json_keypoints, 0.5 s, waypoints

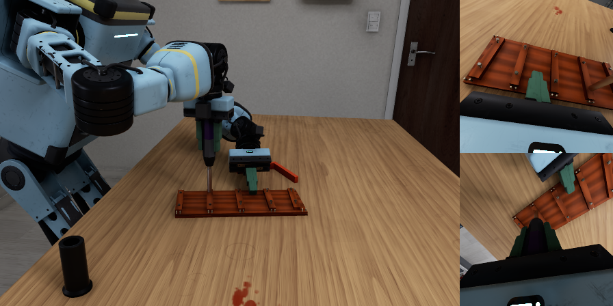R 423 -190 143, 1 1 -100, 98 -20 0, 30. L 532 -165 23, 17 -85 -50, -98 -19 -1, 0. Base. Camera 581 -1079 431, -11 94 -32, 99 12 1
{"right": {"points": [422.8, -190.7, 262.9, 399.2, -184.8, 142.9, 447.8, -194.7, 143.0]}, "left": {"points": [511.7, -63.2, 82.7, 522.4, -167.2, 22.8, 542.0, -163.3, 23.0]}, "base": [0.0, 0.0, 0.000]}

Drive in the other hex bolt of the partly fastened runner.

{"right": {"points": [424.1, -190.6, 256.9, 414.7, -187.7, 136.9, 434.3, -191.7, 136.9]}, "left": {"points": [511.6, -62.8, 70.7, 521.1, -164.7, 7.3, 540.8, -160.9, 7.3]}}
